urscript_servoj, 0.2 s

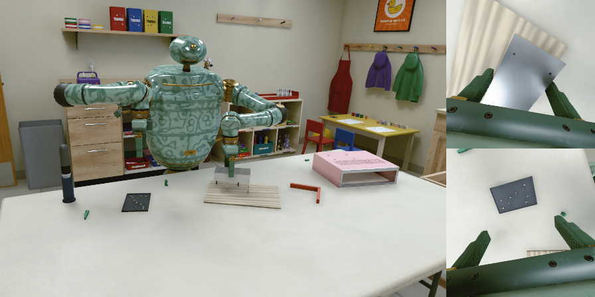R joints 111 71 -92 127 -121 115 131, 400 -300 214, 1 0 -100, -93 38 0, 110. L joints 87 24 -88 108 111 -110 11, 440 61 91, 2 0 -100, -95 31 -2, 89. Torso joints 260. Base. Camera 1590 -603 600, -84 46 -30, 47 88 4
servoj([1.9340, 1.2321, -1.6001, 2.2249, -2.1094, 2.0049, 2.2936]) # right
rq_move(0) # right
servoj([1.5112, 0.4251, -1.5387, 1.8927, 1.9308, -1.9156, 0.1951]) # left
rq_move(49) # left
set_torso([0.260])
set_base([0.000, 0.000, 0.0000])

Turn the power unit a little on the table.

servoj([1.9323, 1.2338, -1.6008, 2.2267, -2.1101, 2.0031, 2.2945]) # right
servoj([1.5179, 0.4266, -1.5395, 1.9040, 1.9261, -1.9131, 0.2210]) # left
rq_move(72) # left
